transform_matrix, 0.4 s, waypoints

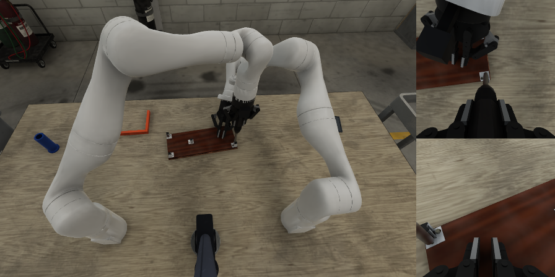R 443 -95 39, -74 27 -61, 34 94 0, 13. L 399 -150 181, 0 0 -100, 0 -100 0, 28. Camera -90 -4 813, 55 -3 -84, -5 -100 0
right matrix: -0.578 0.342 -0.741 0.443 0.210 0.940 0.270 -0.095 0.789 0.001 -0.615 0.039; gripper: 0.013
left matrix: 1.000 -0.004 -0.001 0.399 -0.004 -1.000 0.001 -0.150 -0.001 -0.001 -1.000 0.181; gripper: 0.028

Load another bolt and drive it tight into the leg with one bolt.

right matrix: -0.579 0.343 -0.740 0.443 0.211 0.939 0.271 -0.095 0.788 0.001 -0.616 0.038
left matrix: 1.000 -0.004 0.000 0.397 -0.004 -1.000 0.000 -0.150 0.000 0.000 -1.000 0.182; gripper: 0.000
